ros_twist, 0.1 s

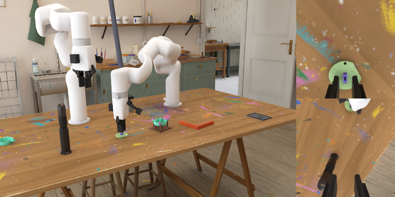R 490 -400 311, 0 0 -100, 90 45 0, 28. L 429 -218 55, 0 0 -100, 75 -66 0, 20. Camera 1656 -730 516, -85 46 -24, 48 88 -3

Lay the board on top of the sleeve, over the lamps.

right_twist: {linear: {x: 0.000, y: 0.000, z: 0.000}, angular: {x: 0.00, y: 0.00, z: 0.00}}
right_gripper: {position: 0.028}
left_twist: {linear: {x: 0.002, y: -0.002, z: -0.043}, angular: {x: 0.00, y: 0.00, z: 0.00}}
left_gripper: {position: 0.020}
